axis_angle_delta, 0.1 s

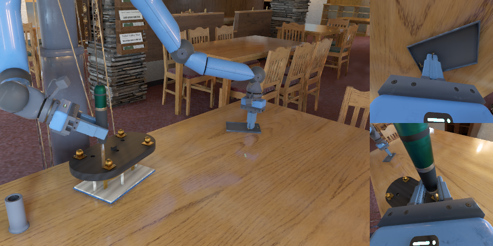R 527 -102 217, 38 81 -43, 90 -43 0, 30. L 379 633 15, 1 0 -100, -94 -33 -1, 2. Base. Camera 1291 -403 573, -74 55 -38, 58 81 3

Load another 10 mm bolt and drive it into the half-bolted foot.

right position: -0.2 0.3 -0.1; rotation: -0.91 0.03 0.42 0.8; gripper: 0.0
left position: -0.1 0.0 -0.3; rotation: -0.94 -0.10 -0.33 0.4; gripper: 0.0
base: 0.0 0.0 0.0
